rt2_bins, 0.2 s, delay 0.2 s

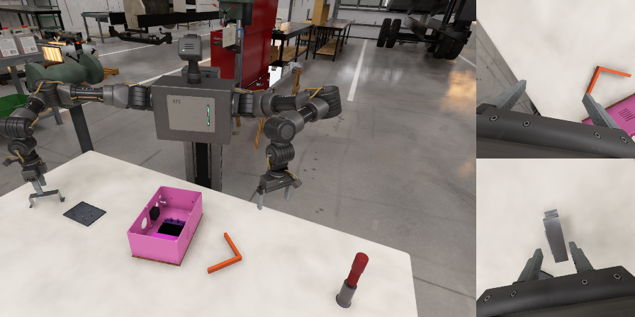R 397 -612 89, 0 0 -100, -90 -43 0, 52. L 476 377 189, -1 1 -100, 54 -84 -1, 110. Base. Camera 1243 280 838, -85 -5 -53, -8 100 4

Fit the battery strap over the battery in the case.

0 128 128 127 128 128 128 136 128 128 128 128 128 128 0 128 128 128
